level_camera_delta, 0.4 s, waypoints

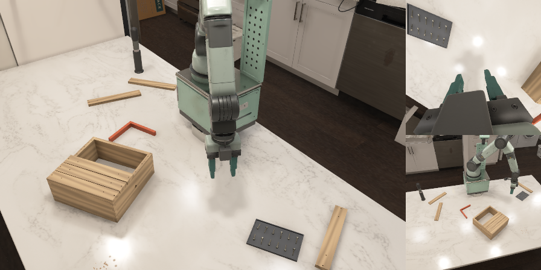R 56 756 780, 2 100 -5, -99 1 -13, 50. Camera 913, 0 62 78, 100 0 0

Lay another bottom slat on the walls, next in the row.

R641523467504540499504
